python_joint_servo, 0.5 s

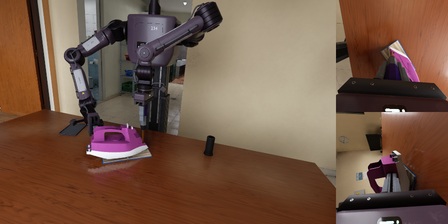R joints 45 42 -113 78 39 11 -26, 504 -82 75, 64 73 -26, -17 -20 -97, 4. L joints 104 24 -127 106 -57 3 79, 427 106 180, 0 1 -100, 100 -1 0, 29. Torso joints 825. Base. Camera 1190 405 493, -92 -22 -32, -26 96 8
right.servo_j([0.777, 0.736, -1.967, 1.364, 0.687, 0.183, -0.458])
right.gripper.move(0.004)
left.servo_j([1.812, 0.419, -2.223, 1.858, -0.988, 0.058, 1.372])
left.gripper.move(0.029)
torso.move(0.825)
base.move(0.000, 0.000, 0.000)

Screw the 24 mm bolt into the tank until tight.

right.servo_j([0.778, 0.736, -1.967, 1.364, 0.686, 0.183, -0.458])
right.gripper.move(0.007)
left.servo_j([1.805, 0.420, -2.227, 1.856, -0.980, 0.049, 1.369])
left.gripper.move(0.000)
